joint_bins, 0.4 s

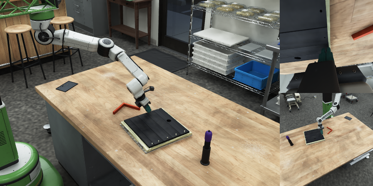R joints 32 77 109 54 -60 -67 85, 711 -522 59, 47 -4 -88, 8 100 0, 6. Torso joints 467. Base. Camera -328 -1723 1077, 55 68 -49, 77 -63 -1

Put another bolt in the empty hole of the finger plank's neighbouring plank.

129 126 128 124 129 130 130 0 128 128 128 128
